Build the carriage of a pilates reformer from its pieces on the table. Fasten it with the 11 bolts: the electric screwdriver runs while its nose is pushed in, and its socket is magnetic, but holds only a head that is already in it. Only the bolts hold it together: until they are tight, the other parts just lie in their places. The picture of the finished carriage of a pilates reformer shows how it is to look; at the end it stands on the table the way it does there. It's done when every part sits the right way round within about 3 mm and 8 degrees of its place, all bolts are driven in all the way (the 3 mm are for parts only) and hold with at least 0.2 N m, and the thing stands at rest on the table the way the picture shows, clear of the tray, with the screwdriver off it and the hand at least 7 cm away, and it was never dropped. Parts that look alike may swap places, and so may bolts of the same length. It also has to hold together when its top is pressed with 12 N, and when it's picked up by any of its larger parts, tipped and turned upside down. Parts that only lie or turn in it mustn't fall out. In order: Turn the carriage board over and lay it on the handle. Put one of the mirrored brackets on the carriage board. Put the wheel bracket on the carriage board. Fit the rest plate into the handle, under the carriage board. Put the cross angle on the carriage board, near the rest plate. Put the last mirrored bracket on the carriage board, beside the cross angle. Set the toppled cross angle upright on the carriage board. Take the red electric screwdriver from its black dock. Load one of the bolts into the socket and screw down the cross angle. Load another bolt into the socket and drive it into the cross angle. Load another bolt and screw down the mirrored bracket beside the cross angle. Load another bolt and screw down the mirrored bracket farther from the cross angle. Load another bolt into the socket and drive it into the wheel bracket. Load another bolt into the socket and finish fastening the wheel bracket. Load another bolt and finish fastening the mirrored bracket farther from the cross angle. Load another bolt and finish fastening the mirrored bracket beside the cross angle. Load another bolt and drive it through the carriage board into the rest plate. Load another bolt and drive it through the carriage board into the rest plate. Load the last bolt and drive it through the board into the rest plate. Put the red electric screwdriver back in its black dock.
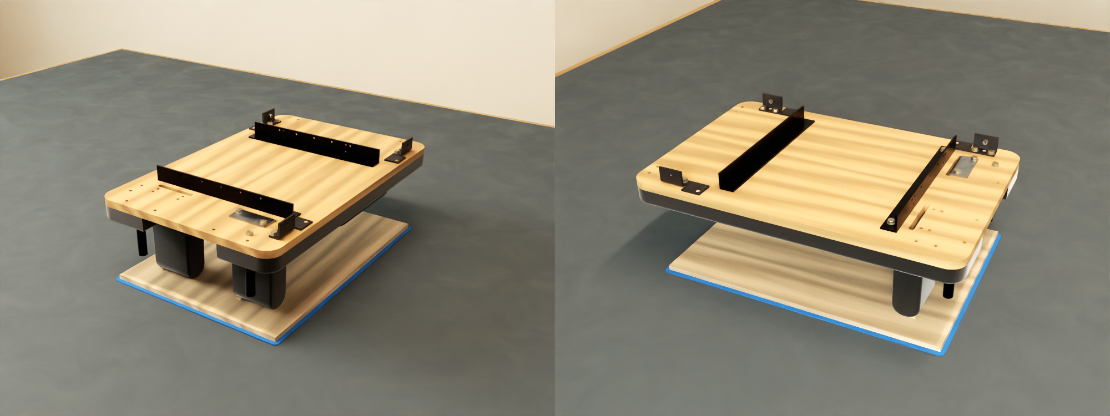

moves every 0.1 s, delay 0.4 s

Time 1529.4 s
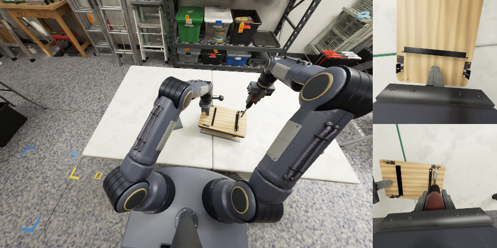C558 R591636369499600502599501489035e576547297 L535674376520598494473500404000e490573323

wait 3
R499500499
R499502499
R499503499
R499503499
R499503499
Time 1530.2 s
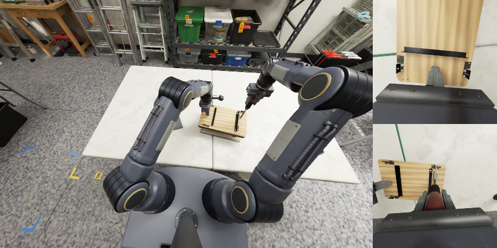C558 R590638369499600502599501489035e576547297 L535674376520598494473500404000e490573323

hold
hold
hold
Re505503500
hold
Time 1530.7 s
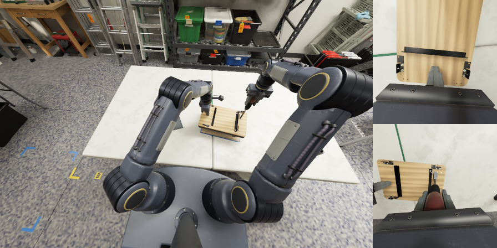C558 R590639369500600502599501489035e576548298 L535674376520598494473500404000e490573323

R499503499
hold
hold
R499503498
hold
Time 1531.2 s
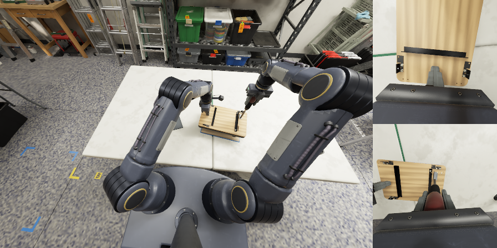C558 R591639369499600502599501489035e577548298 L536674377520598494473500404000e490573323

R499503497
hold
R499503497
R499504498
hold
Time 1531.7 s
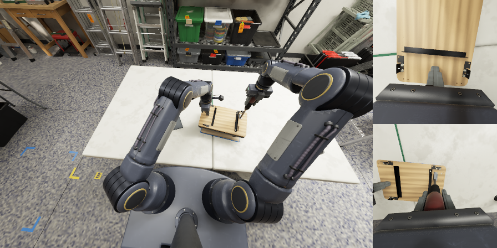C558 R590640370500600502599501489035e577548298 L536674377520598494473500404000e490573323

hold
R499503498
R499504498
R499506498
hold
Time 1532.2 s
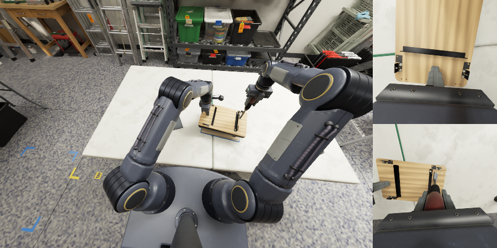C558 R591640370499600502600501490035e578548298 L536674377520598494473500404000e490573323

hold
hold
hold
R499508498
R499505498
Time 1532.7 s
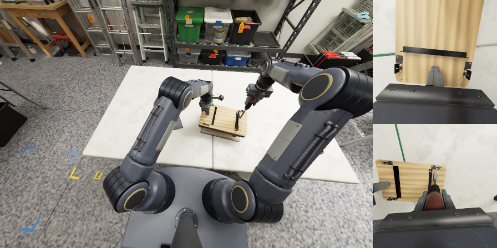C558 R591639370500600502599501489035e578548299 L536673377520598495473500404000e490573324

R499502498
R499500497
R499500497
R499500498
hold
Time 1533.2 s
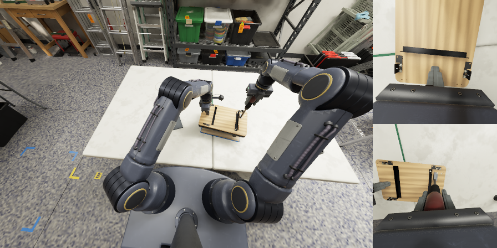C558 R591639370500600502599500489035e578548299 L536673377520598494473500404000e490573324

R499501498
hold
hold
hold
hold
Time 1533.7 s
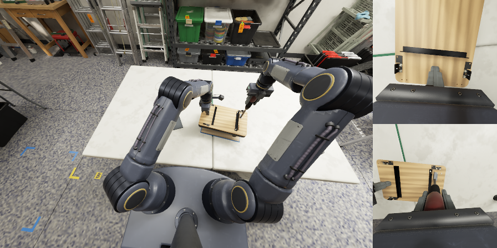C558 R591638370500600502599501489035e577547298 L536673377520598494473500404000e490573324

hold
R499503498
hold
R499503498
R499503498
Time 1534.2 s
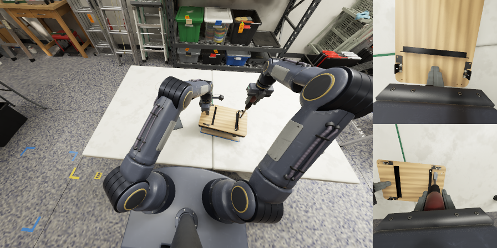C558 R591638370499600502599501489035e577547298 L536673377520598494473500404000e490573323

hold
hold
hold
hold
R499503498
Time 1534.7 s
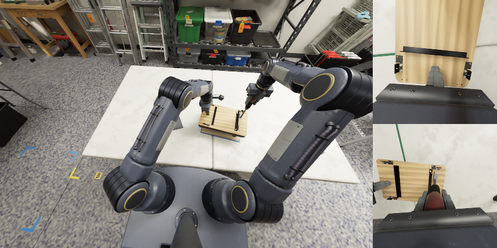C558 R591638370499600502599501490035e578548298 L536673377520598494473500404000e490573323

R499501498
R499499498
R505498498499501506500
R514499499498500514500
R523501500498500520500
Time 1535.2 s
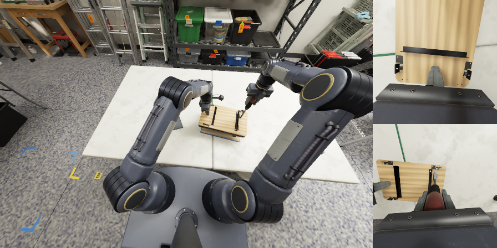C558 R591638370499600502599501489035e577548298 L536673377520598494473500404000e490573323

R527503499498500523500
R528505499498500524500
R526507500498500523500
R518505500498500516500 L499500499
R510502500499500508500
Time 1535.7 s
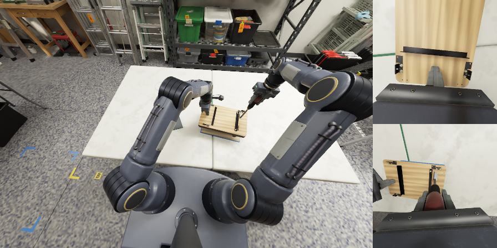C558 R596638370482598501598518489035e585552299 L535674376520598494473500404000e490573323

R501493499
R495484499501500498500
R492481499501500495500
R491484500501500493500
R490487501501500490500
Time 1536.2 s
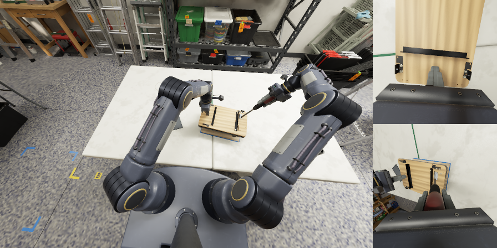C558 R610644369450587498586549489035e601573303 L537676375520598494473500404000e491575322

R487487502501500487500
R484489505501500484500
R481492508501500481500
R481495510501500481500
R482496511501500482500
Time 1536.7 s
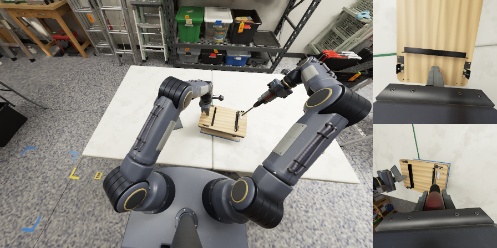C558 R605635371457590499590542489035e594563302 L535674376520598494473500404000e489573323

R487498508501500486500
R491501504501499491500
R495501501501499495500
hold
hold
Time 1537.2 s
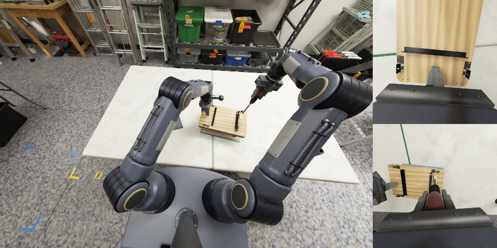C558 R596632376491600501599509489035e581553302 L535674376520598494473500404000e490573323

hold
hold
hold
hold
hold
hold
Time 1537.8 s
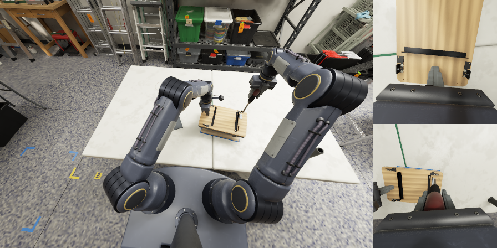C558 R594632377500600502600501490035e577551302 L536674376520598494473500404000e490573323

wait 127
R499501498
R498504496
R498506495
R499505497
R500504499
R500504500
R499503500
R498502499
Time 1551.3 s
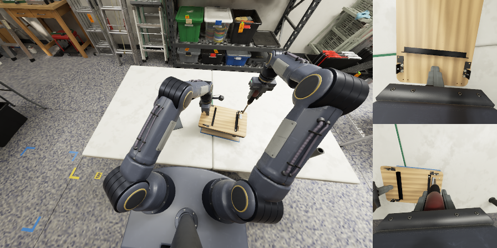C558 R594635376499600502600501490035e578551302 L536674376520598494473500404000e490573323

hold
R499499499
hold
hold
hold
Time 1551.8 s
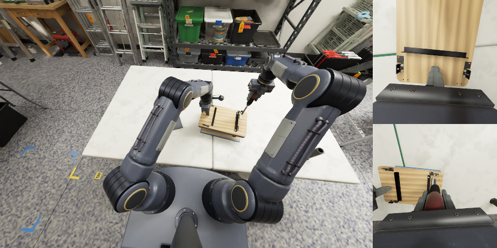C558 R594638376499600502600501490035e578552303 L536674376520598494473500404000e490573323

R499499499
R499501499
R499502499
R499502499
hold
R499502499
hold
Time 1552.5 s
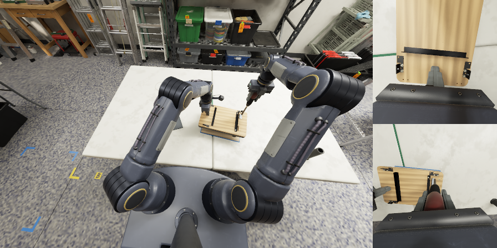C558 R594638376500600502600501490035e578552303 L536674376520598494473500404000e490573323

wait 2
R500502498
R500503499
hold
R499503499
R499503498
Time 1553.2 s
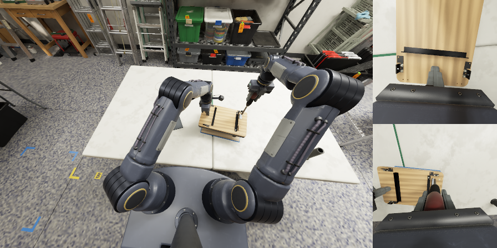C558 R594639377499600502600501490035e578553303 L536674377520598494473500404000e490573323

R499504497
hold
hold
hold
R499504498
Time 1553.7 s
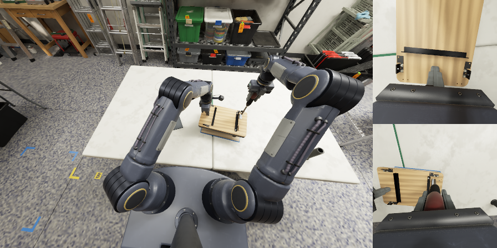C558 R594639377500600503600501490035e578553303 L536674377520598494473500404000e490573323

hold
R500503498
R500503499
R499504499
hold
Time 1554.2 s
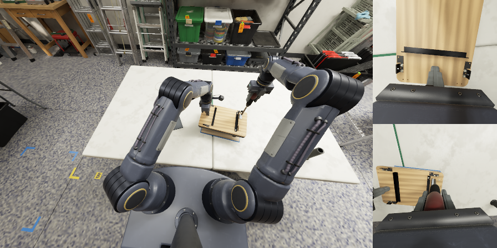C558 R594640377500600502600500491035e578553303 L536674377520598494473500404000e490573323

hold
R499503498
hold
hold
hold
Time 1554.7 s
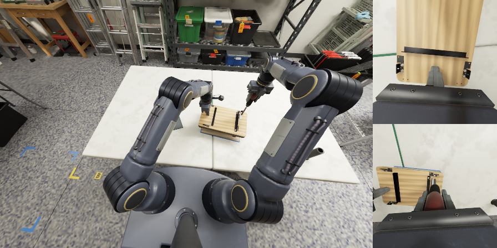C558 R594640377500600502600501490035e578553304 L536674377520598494473500404000e490573323

hold
R499501498
R501499498500500502500
R509499496502500508500
R517500493504500516500
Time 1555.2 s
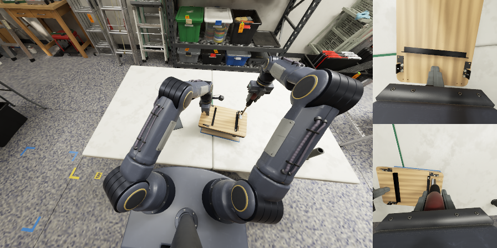C558 R594640377500600502600501490035e578553304 L536674377520598494473500404000e490573324

R523503491506500521500
R525506491506500523500
R525509491506500523500
R522510491506500520500
R514506494504500512500
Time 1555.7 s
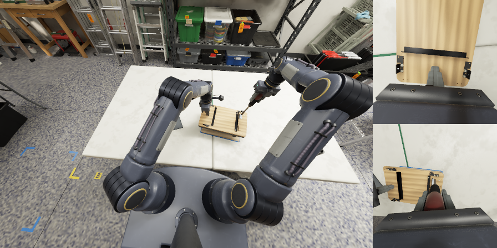C558 R600639375483598506598517491035e585554301 L536674376520598494473500404000e490573323

R505500497501500505500
R498490499499500499500
R495483499499500496500
R493482500499500494500
R491485501498500493500
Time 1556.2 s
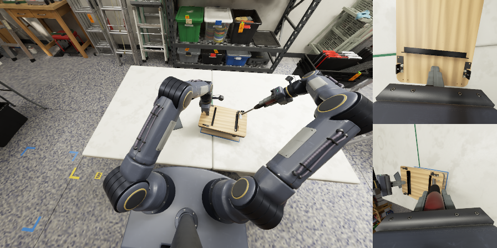C558 R613645370452586516587549494035e603568296 L537676375520598494473500404000e491575322

R489487502497500490500
R487487502496500487500
R485486504496500483500
R485488504495500481500
R485492504495500482500
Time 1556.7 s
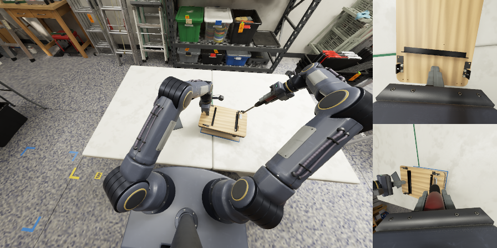C558 R608637372460591513591541493035e598561297 L535674376520598494473500404000e489573323

R487495504495501484500
R490498503496501488500
R493500502498500493500
hold
R498499499500500499500
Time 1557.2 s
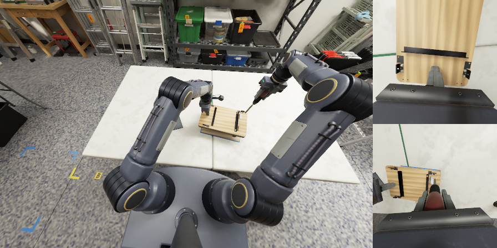C558 R602632374487599505599513490035e585553299 L535674376520598494473500404000e490573323

hold
hold
hold
hold
hold
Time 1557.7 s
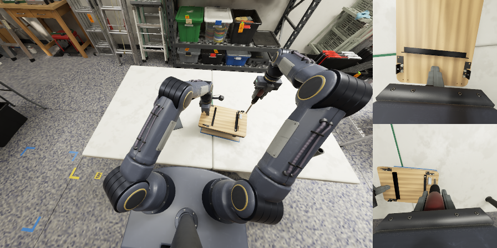C558 R599633376499600501599501489035e580552301 L536674376520598494473500404000e490573323

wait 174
R499499498
R499502497
R498504497
R498505498
R499505498
R499503498
R499502499
R498501499
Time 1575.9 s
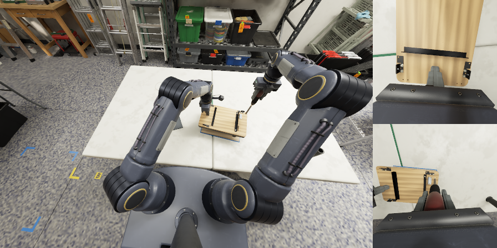C558 R599634375499600501599501489035e580552301 L536674376520598494473500404000e490573323

R499501499
hold
hold
hold
hold
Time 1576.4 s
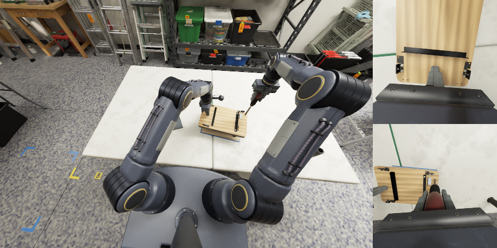C558 R599637375499600501599501489035e580553302 L536674376520598494473500404000e490573323

R498498499
R498500499
R499503499
R499504499
R499505499
hold
R499503499
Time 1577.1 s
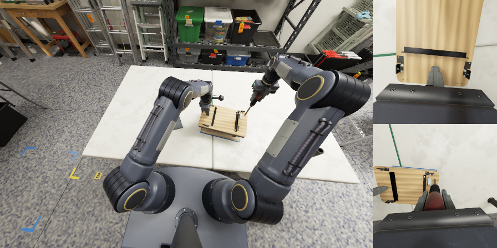C558 R599638375499600501599501489035e580553302 L535674376520598494473500404000e490573323

hold
hold
hold
R498503497 L499500499
R498504497 L499502499
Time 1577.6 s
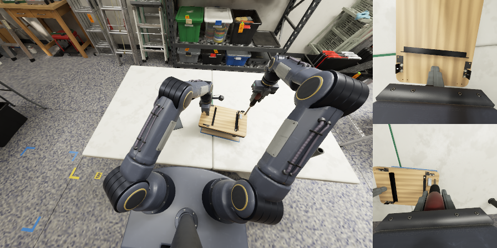C558 R599639376499600502599501489035e581553303 L536674377520598494473500404000e490573323

R498504498 L499504499
L499503499
L499501499
R499503498
hold
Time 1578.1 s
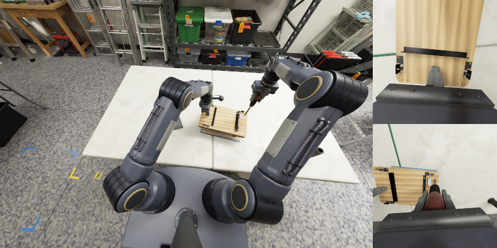C558 R599639375500600501599500489035e580553303 L536675377520598494473500404000e490574324

R498504498
L499502499
hold
L499503499
R499504499 L499504499
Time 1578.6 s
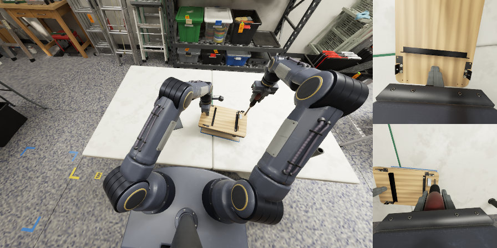C558 R599639375500600502599501489035e581553303 L536675377520598494473500404000e490574324

hold
hold
hold
R498504498
L499504499
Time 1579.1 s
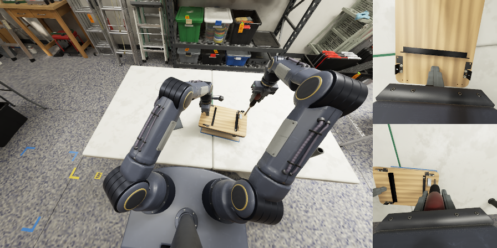C558 R599639376500600502599500489035e581554303 L536675377520598495473500404000e490574324

hold
R499504498
hold
hold
hold
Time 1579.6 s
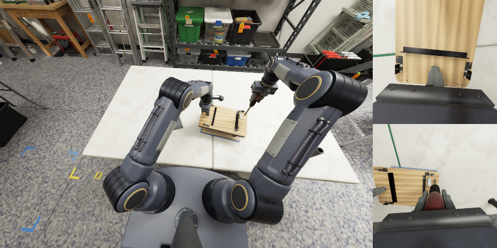C558 R599640376500600502599500489035e581554303 L536675377520598495473500404000e490574324

hold
hold
hold
hold
hold
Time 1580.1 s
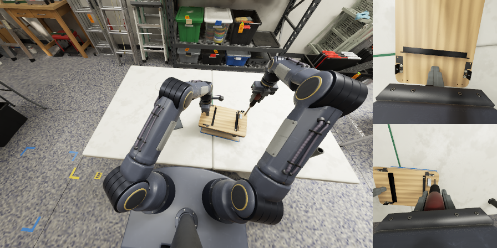C558 R599640376500600502599500489035e581554303 L536675377520598494473500404000e490574324

hold
hold
hold
hold
R499504498
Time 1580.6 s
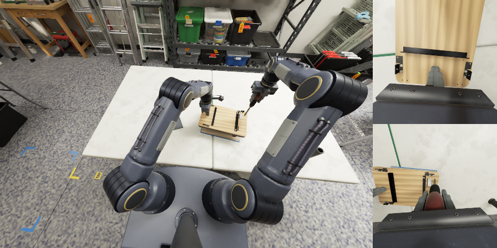C558 R599640376500600502599500489035e581554303 L536675377520598494473500404000e490574324

hold
hold
hold
R498504499
hold
